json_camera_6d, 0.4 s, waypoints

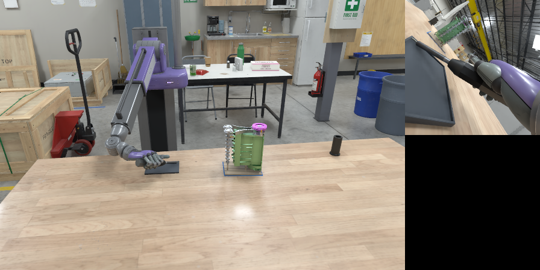R -182 154 1162, 54 83 -12, 74 -54 -41, 0, tips 65 96 79, 21 44 88, 5 35 81, -11 32 77, -28 39 73. Base. Camera 659, -1 -91 -42
{"arm": {"position": [-0.182, 0.154, 1.162], "rotation": [0.405, -0.125, 0.906, 0.740, -0.536, -0.405], "gripper": 0.000, "thumb": [0.065, 0.096, 0.079], "index": [0.021, 0.044, 0.088], "middle": [0.005, 0.035, 0.081], "ring": [-0.011, 0.032, 0.077], "little": [-0.028, 0.039, 0.073]}, "base": [0.000, 0.000, 0.000]}

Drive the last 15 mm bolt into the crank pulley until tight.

{"arm": {"position": [-0.180, 0.159, 1.163], "rotation": [0.400, -0.162, 0.902, 0.685, -0.601, -0.411], "gripper": 0.000, "thumb": [0.064, 0.096, 0.079], "index": [0.021, 0.042, 0.083], "middle": [0.005, 0.035, 0.077], "ring": [-0.011, 0.032, 0.072], "little": [-0.028, 0.039, 0.071]}, "base": [0.000, 0.000, 0.000]}
